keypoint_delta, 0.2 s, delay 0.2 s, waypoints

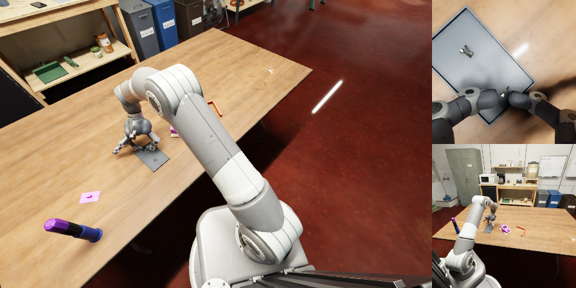R -346 719 464, -3 95 -31, -100 -5 -5, 12, tips 0 -19 158, 30 124 157, 0 16 160, -30 122 160. Base. Camera 731, 0 82 57, 100 0 0

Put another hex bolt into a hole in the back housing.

R500504500495499500504500500t500500500i500500500m500500501r500504496 B500500501
